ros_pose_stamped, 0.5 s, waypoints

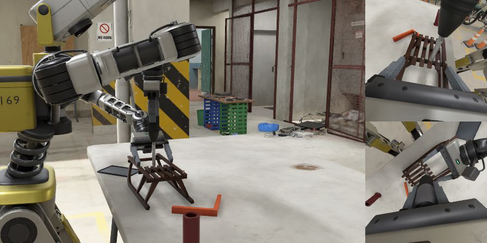R 336 73 256, -1 0 -100, 34 94 0, 37. L 347 104 107, 3 -85 -52, -100 -3 0, 103. Base. Camera 22 -1134 447, 32 93 -16, 95 -32 0
right_pose: {position: {x: 0.3364, y: 0.0733, z: 0.2562}, orientation: {x: -0.173, y: -0.985, z: 0.001, w: 0.002}}
right_gripper: {position: 0.0370}
left_pose: {position: {x: 0.3470, y: 0.1042, z: 0.1067}, orientation: {x: 0.626, y: -0.607, z: 0.352, w: 0.340}}
left_gripper: {position: 0.1029}
base: {forward: 0.0000, left: 0.0000, turn_left: 0.000}

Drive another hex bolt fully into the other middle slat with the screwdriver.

right_pose: {position: {x: 0.3362, y: 0.0734, z: 0.2551}, orientation: {x: -0.174, y: -0.985, z: 0.010, w: -0.001}}
right_gripper: {position: 0.0272}
left_pose: {position: {x: 0.3466, y: 0.1051, z: 0.1021}, orientation: {x: 0.628, y: -0.609, z: 0.349, w: 0.337}}
